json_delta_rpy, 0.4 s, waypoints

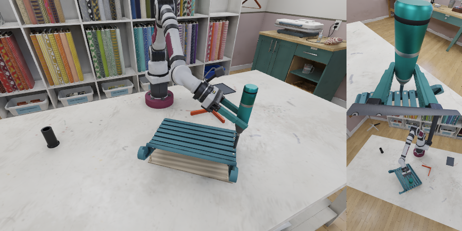R 594 58 229, 66 59 -47, 67 -74 0, 38. Camera 926 -336 564, -75 35 -56, 42 91 0

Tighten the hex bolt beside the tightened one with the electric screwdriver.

{"arm": {"position": {"x": -0.4, "y": 0.9, "z": 0.5}, "rotation": {"roll": 0.1, "pitch": -0.1, "yaw": 9.0}, "grip": 0.00}}
